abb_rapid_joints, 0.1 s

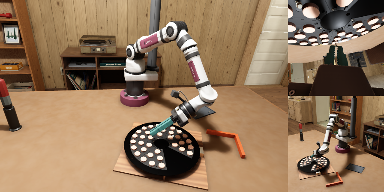R joints -29 57 86 -73 90 -40, 406 26 77, 1 -80 -60, 94 -19 27, 6. Camera 951 -117 520, -88 16 -46, 16 99 4
MoveAbsJ [-28.7,56.8,86.3,-73.5,89.7,-40.0], vmax, fine, tool0;
g_MoveTo 5.9;

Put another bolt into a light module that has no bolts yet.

MoveAbsJ [-25.4,61.6,80.7,-78.0,93.3,-45.1], vmax, fine, tool0;
g_MoveTo 0.0;
